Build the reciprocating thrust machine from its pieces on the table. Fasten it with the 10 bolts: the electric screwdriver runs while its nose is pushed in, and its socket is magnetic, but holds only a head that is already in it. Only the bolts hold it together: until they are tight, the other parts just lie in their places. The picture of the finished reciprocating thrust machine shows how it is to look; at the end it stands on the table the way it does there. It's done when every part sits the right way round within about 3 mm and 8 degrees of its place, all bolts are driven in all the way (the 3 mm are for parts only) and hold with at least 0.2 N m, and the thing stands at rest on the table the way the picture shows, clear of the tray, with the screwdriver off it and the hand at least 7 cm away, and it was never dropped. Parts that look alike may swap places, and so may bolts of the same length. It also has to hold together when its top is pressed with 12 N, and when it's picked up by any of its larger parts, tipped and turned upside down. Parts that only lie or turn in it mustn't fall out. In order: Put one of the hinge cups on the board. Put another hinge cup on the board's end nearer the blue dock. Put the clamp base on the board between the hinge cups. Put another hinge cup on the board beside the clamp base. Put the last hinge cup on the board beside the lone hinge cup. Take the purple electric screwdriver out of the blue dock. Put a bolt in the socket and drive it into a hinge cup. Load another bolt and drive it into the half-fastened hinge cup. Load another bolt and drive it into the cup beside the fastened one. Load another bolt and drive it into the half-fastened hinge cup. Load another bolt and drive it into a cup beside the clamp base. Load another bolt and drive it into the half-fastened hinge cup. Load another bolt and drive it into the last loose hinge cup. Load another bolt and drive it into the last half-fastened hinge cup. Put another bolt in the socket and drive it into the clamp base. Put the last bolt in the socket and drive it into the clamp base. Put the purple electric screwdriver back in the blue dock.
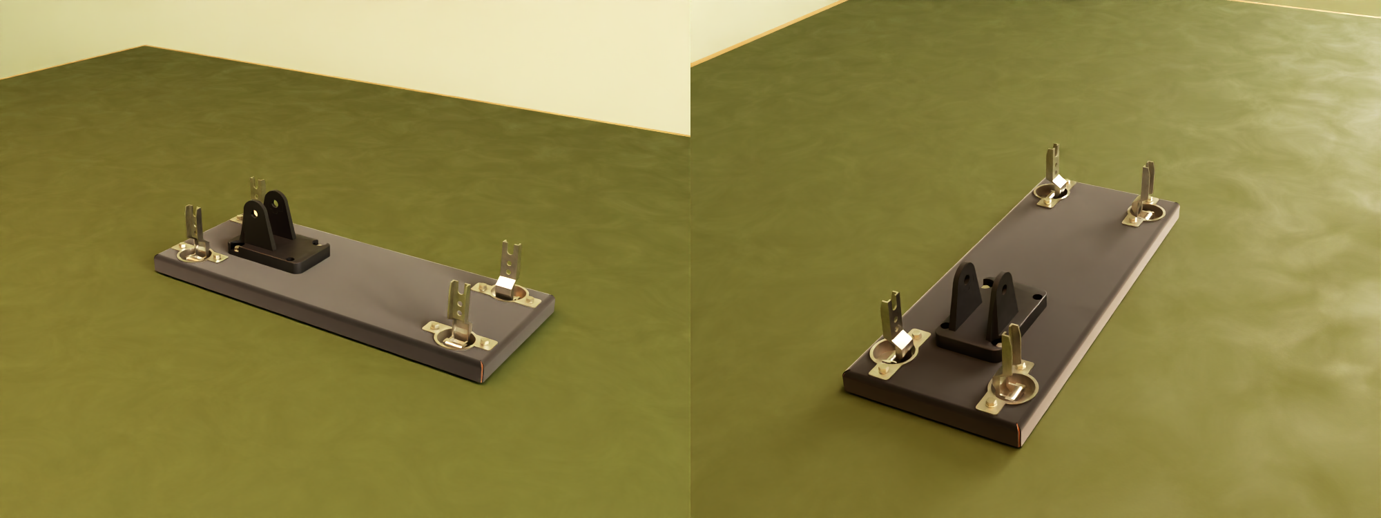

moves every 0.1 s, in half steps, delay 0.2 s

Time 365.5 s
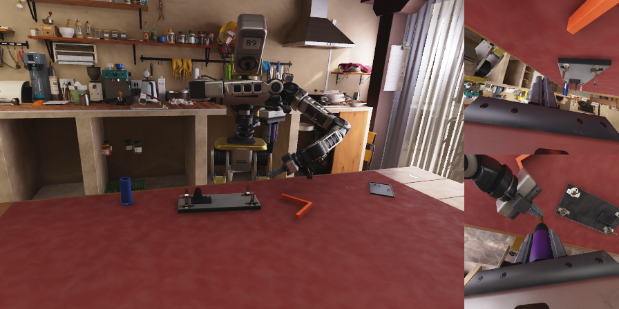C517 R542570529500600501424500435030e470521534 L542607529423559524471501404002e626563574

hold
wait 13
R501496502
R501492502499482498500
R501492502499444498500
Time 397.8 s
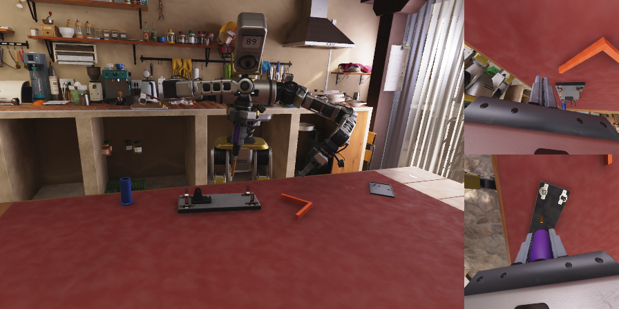C517 R510569516489599493561501421030e445521535 L573606531441579517469497405002e637553586

R581486548506500490500 L410492492510500524500
R575490537504500491500 L429500497507500519500
R559498521503500494500 L448510502504498511500
R542504505 L464516505
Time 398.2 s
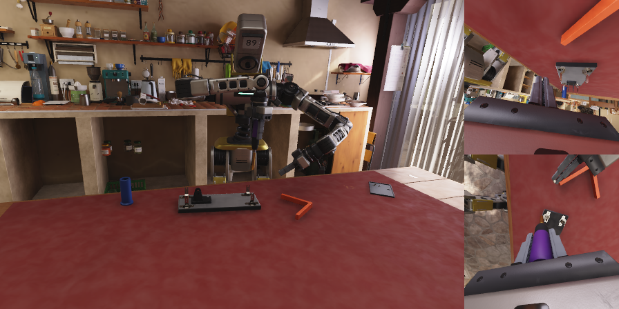C517 R528566528497600498562500421030e458520534 L551603528426563523470500405002e628563578

R526504497 L478514506
R510502497
hold
hold
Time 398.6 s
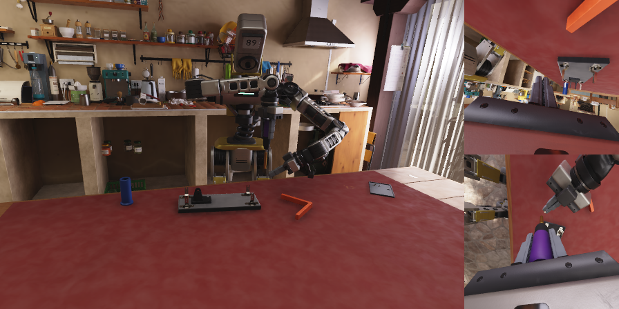C517 R538566530500600500561500421030e467520534 L543606529423559524471500404002e624567576

hold
hold
hold
hold
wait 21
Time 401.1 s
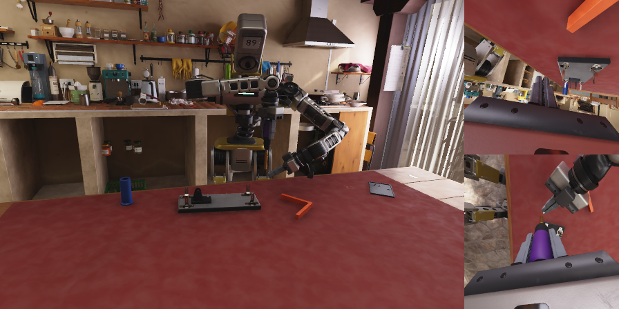C517 R538567530500600500562500421030e467521534 L543606529423559524471500404002e624567577

R506500499
R515500498
R520502498
R514504496
R508506498
R504506500
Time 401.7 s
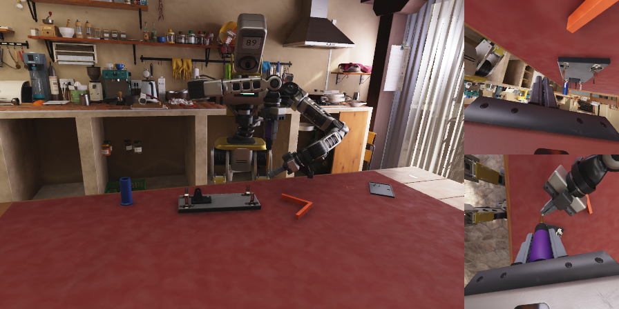C517 R541567530500600500561500421030e469521534 L543606529423559524471500404002e624567577

R501504502500526500500
R501502502500570500500
R500502500500596500500
R500502500500602500500
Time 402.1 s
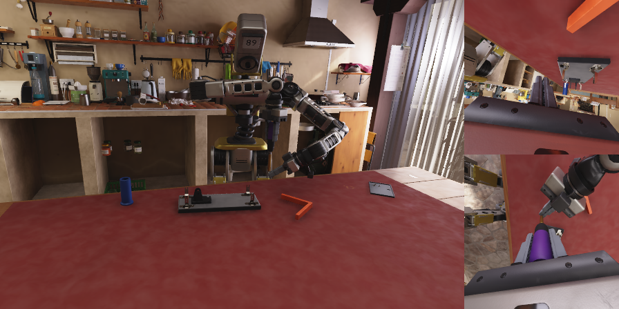C517 R542568530500600500549500413030e470521534 L543606529423559524471500404002e624567577

R500502500500604500500
R500502500499604498500
R498502501500604500500
R500500500500604500500
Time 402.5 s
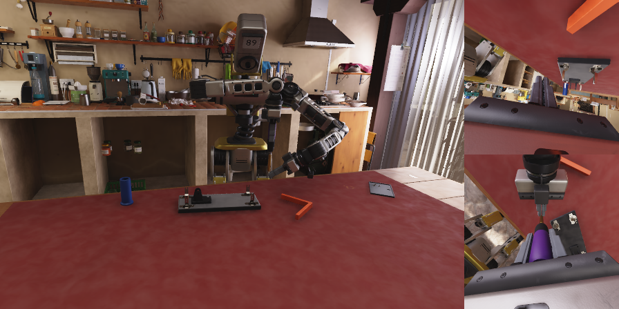C517 R542569530500600500484500401030e470520534 L543606529423559524471500404002e624567577

R500498500500570500500
R501500502500518500500
R501500502500492500500
R500500500500492500500
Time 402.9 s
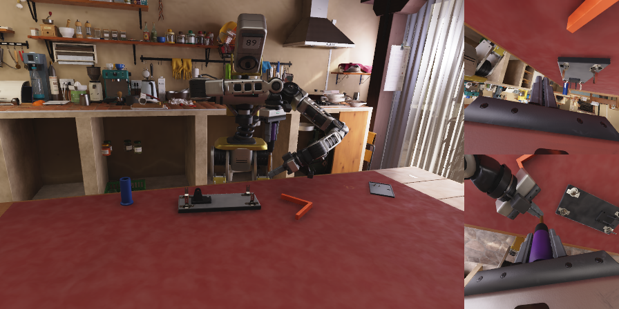C517 R542569530500600500424500435030e470519534 L543606529423559524471500404001e624567576

hold
hold
hold
hold
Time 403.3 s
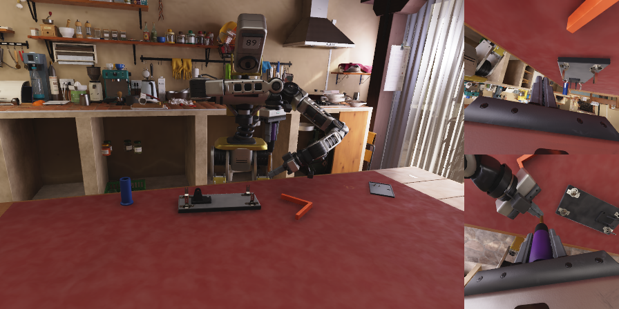C517 R542569530500600500427500431030e470520534 L543606529423559524471500404001e624567576

hold
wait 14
L500500500500500500514
L500500500500500500507
hold
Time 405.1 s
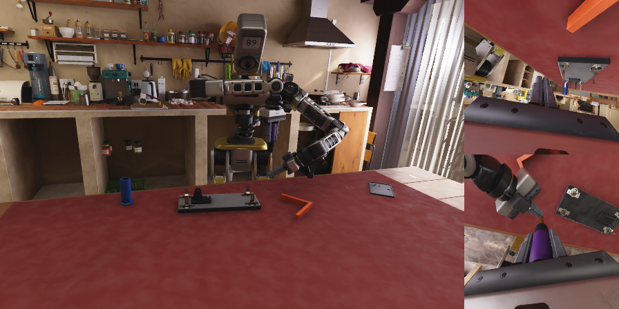C517 R542569530500600500427500431030e470520534 L543606529423559524471500404001e624567577

hold
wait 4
R498492501500498500500 L506498499
R493480500500496500500 L522492494
R478476490500490500500 L544488495505498497503
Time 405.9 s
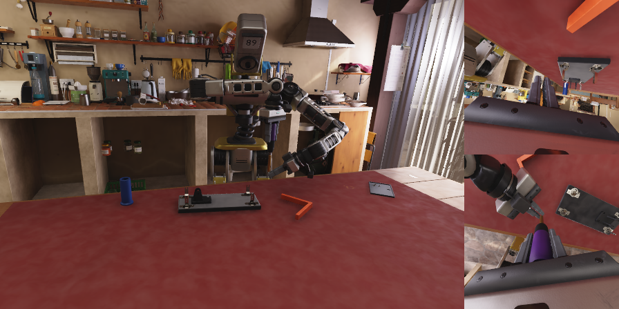C517 R542569530500600500428500431030e470519534 L543606529423559524471500404006e625566577

R447486473500474500500 L568490505516490488500e531470514
R422500462500462500500 L585496515526482480500
R412506456500456500500 L596500525536476474500
R411504455500454500500 L600504532541472471500
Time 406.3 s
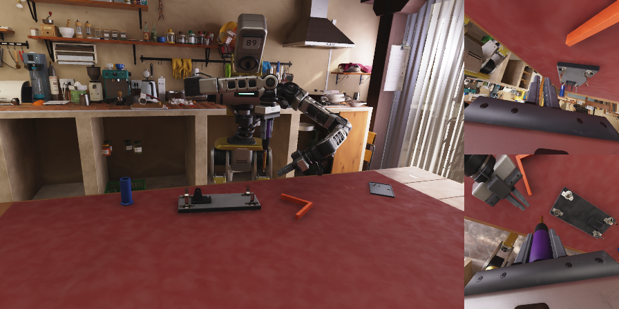C517 R534566526500600500438500422030e465518534 L554604529425561525476510403009e628563578

R409504456500454500500 L600508532539470468500
R407506455500454500500 L600508532538470466500
R406508453501454502500 L600506532536468467500
R405508452499454503500 L603506533536466467500
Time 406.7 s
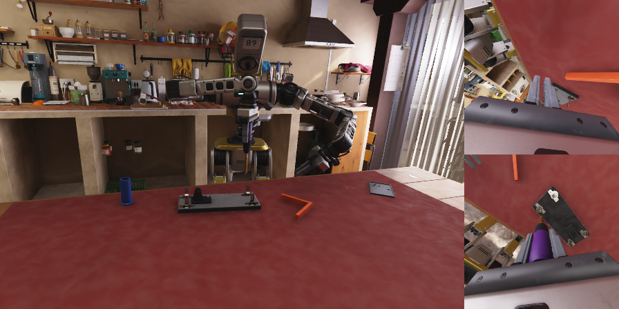C517 R514567516501600500468500405030e447521535 L576605536434570528503540408009e637555586

R407508452498452501500 L604508532534466466500
R408506454500452500500 L606508531531464466500
R408506454500454500500 L604510532530464464500
R408506454500454500500 L604508532530464464500
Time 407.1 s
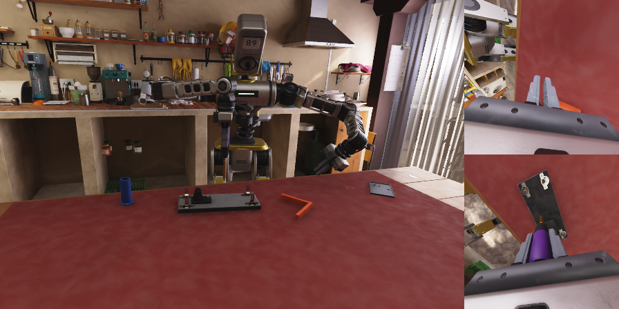C517 R491570505500600500507500400030e429524541 L601607544446578532541558430009e643546595

R409508456500452500500 L604506532527462463500
R411508455500452500500 L605506533524460463500
R411506455500454500500 L606506535523460464500
R418514460498458501500 L606506535523460464500
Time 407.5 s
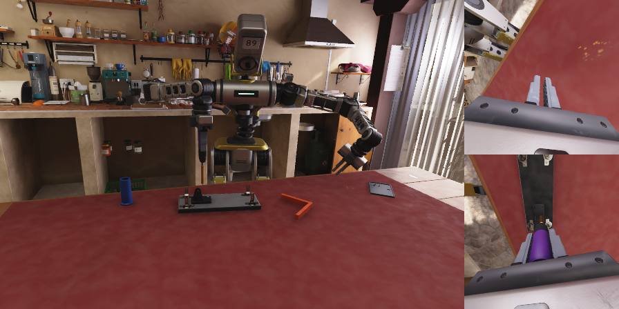C517 R473571496501600500537500407030e422526545 L621608550457583535570555455009e644542599

R442534472498470501500 L605510533520460463500
R467548482501484502500 L603510533517458462500
R488548491 L602508531515458461500
R501542497500498500500 L602508531515458461500
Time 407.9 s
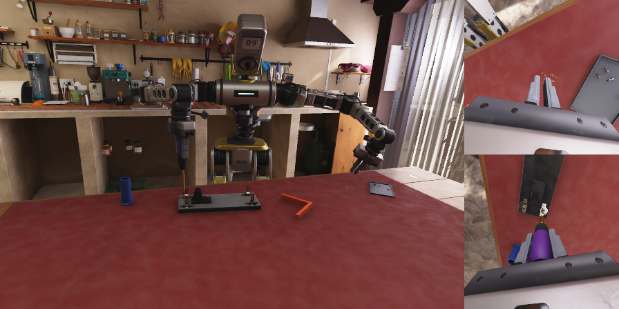C517 R458577488501600500560499420030e418528548 L645610557470588537592537488009e646539603

R503536501 L596510530513460462500
R501526502e498504501 L581516524510464469500
L558528517506476478500e497506488
R500500500 L535536508502488487500
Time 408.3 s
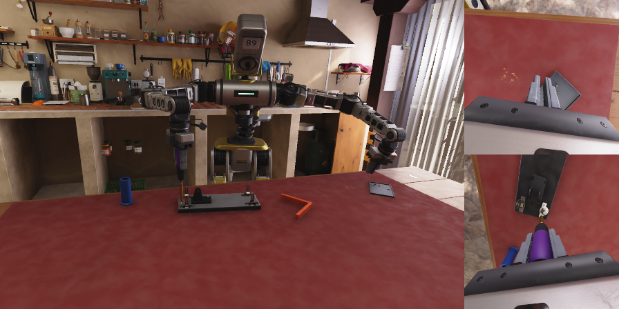C517 R457586487500600500561500421030e418532548 L666612564483590539597510521009e646538604

L515534503500494493500
L504530502
hold
L500504500
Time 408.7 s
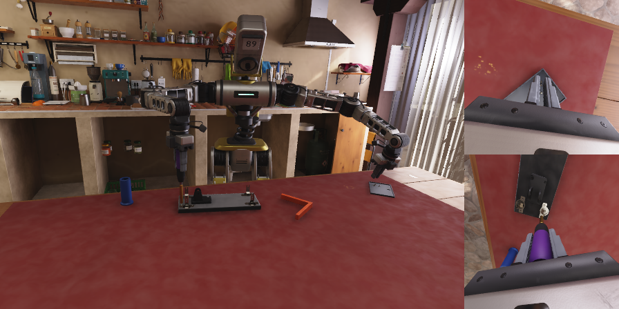C517 R457587488500600500561500421030e418532548 L673620565487591539595501531009e645541600

hold
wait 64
L500504500500502500500
R498500501 L502514503500514500500
R498502501 L503524505500522500500
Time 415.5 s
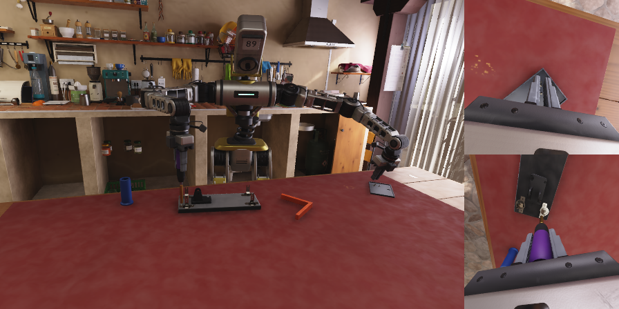C517 R457587488500600500561500421030e418532548 L673620565487591539595501531009e645542600

R498504501 L502522503500518500500
R500504500 L501518502
R500504500 L501516502500504500500
L501512502
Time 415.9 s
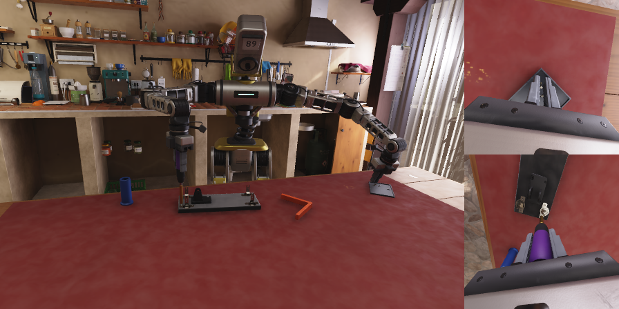C517 R457588488500600500561500421030e417532548 L673624566492591540598501519009e645543600

R500500500 L500506500
L500504500
hold
hold
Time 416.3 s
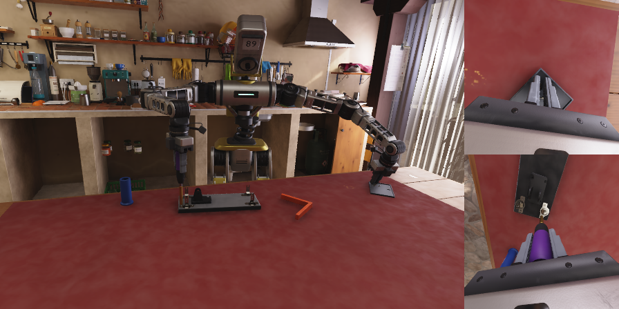C517 R457589488500600500561500421030e418532548 L673626566492591541598501518009e644544599

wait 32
L500504500500500500491
R501502502
R501504502
R500506500
R500506500
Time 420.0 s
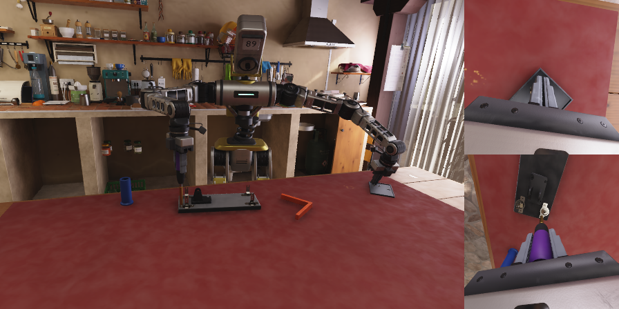C517 R457589488500600500561500421030e417533548 L673626566492591541598500518002e644544599

R500510500
R500512500
R500514500
R500516500
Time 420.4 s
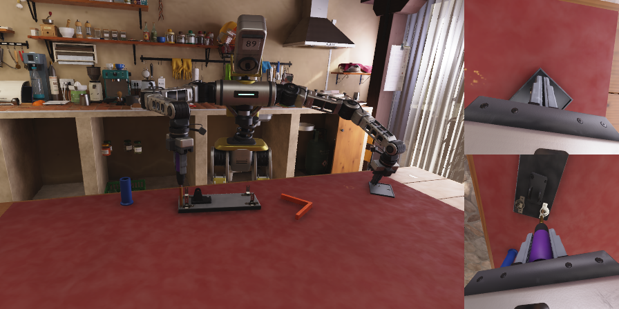C517 R457590488501600500561500421030e417533548 L673626566492591541598500518002e644544599

hold
R498512501
hold
R498512501
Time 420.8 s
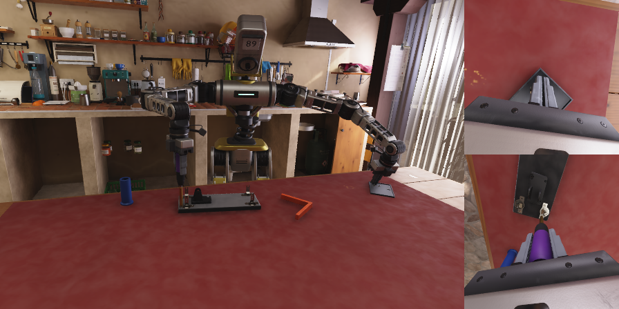C517 R457591488500600500561500421030e418533548 L673626566492591540598500518002e644544599

hold
hold
R500514500
hold
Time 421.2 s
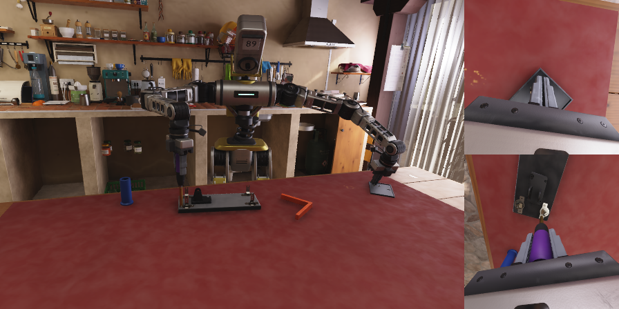C517 R457591488501600500561499421030e417533548 L673626566492591540598500518002e644544599

hold
hold
hold
R501514502
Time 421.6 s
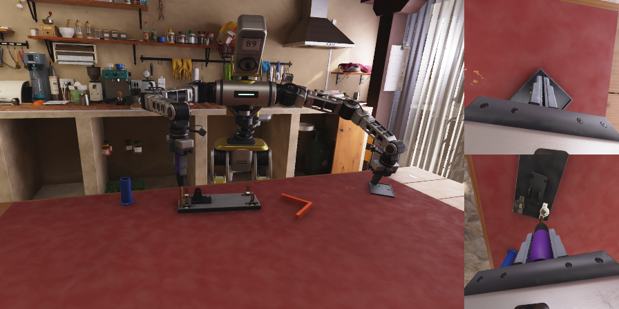C517 R457591488500600500561500421030e418533548 L673626566492591540598500518002e644544599

hold
R498514501
hold
hold
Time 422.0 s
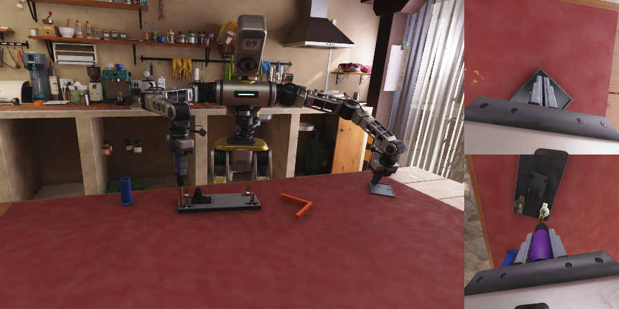C517 R457591488500600500561500421030e418533548 L673626566492591540598500518002e644544599

R500514500
hold
R500514500
hold
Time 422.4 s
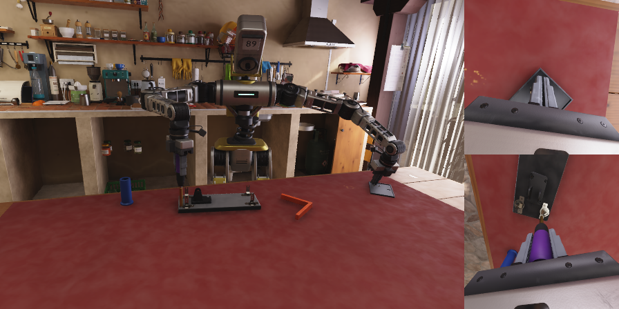C517 R457591488500600500561500421030e418533548 L673626566492591540598500518002e644544599

R500514500
hold
hold
hold
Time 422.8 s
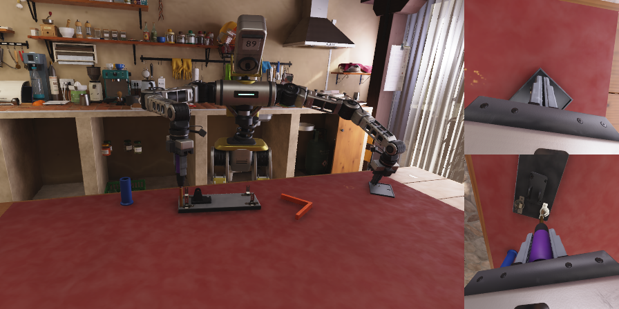C517 R457591488500600500561500421030e418533548 L673626566492591540598500518002e644544599

hold
R499514503
hold
R500514500500500500500
